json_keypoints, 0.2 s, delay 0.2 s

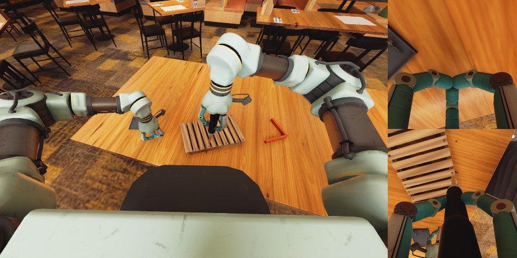R 403 -60 217, -1 3 -100, -87 50 3, 22, tips 0 -16 146, 23 9 146, -13 9 146. L 461 218 22, 0 0 -100, -18 -98 0, 0, tips 0 8 132, 7 -4 132, -7 -4 132. Base. Camera 100 2 598, 58 1 -81, 2 -100 0
{"right": {"points": [404.7, -64.1, 336.5, 421.4, -70.6, 216.0, 385.0, -49.8, 217.1], "thumb": [0.0, -16.5, 145.7], "index": [22.8, 9.0, 146.3], "middle": [-13.1, 9.0, 146.2]}, "left": {"points": [460.3, 217.6, 142.3, 458.9, 207.8, 22.3, 462.5, 227.6, 22.4], "thumb": [0.0, 8.0, 132.3], "index": [6.7, -3.7, 132.0], "middle": [-7.3, -4.5, 132.3]}, "base": [0.0, 0.0, 0.000]}

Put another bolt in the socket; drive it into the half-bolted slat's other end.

{"right": {"points": [404.6, -64.0, 337.5, 414.8, -66.9, 217.2, 391.4, -53.5, 217.9], "thumb": [1.0, 1.1, 135.7], "index": [-7.0, -4.2, 128.3], "middle": [10.0, -1.9, 132.1]}, "left": {"points": [458.9, 216.9, 162.1, 457.2, 207.2, 42.1, 460.8, 226.8, 42.1], "thumb": [0.0, 3.5, 129.3], "index": [1.2, -0.7, 127.5], "middle": [-1.4, -0.5, 127.8]}, "base": [0.0, 0.2, 0.000]}
